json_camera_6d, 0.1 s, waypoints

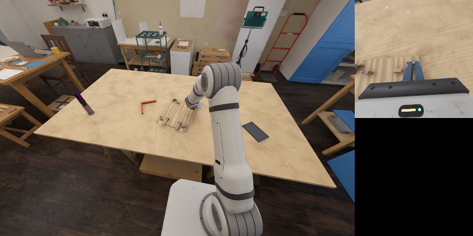R 145 -104 937, 26 -1 96, 92 30 -25, 6. Base. Head 10 48. Camera 675, 0 -67 -74
{"arm": {"position": [0.145, -0.104, 0.937], "rotation": [0.289, -0.953, -0.092, 0.921, 0.303, -0.246], "gripper": 0.006}, "base": [0.000, 0.000, 0.000], "head": [0.182, 0.836]}

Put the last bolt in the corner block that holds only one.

{"arm": {"position": [0.145, -0.104, 0.938], "rotation": [0.294, -0.951, -0.090, 0.915, 0.308, -0.259], "gripper": 0.000}, "base": [0.001, 0.000, 0.000], "head": [0.177, 0.836]}
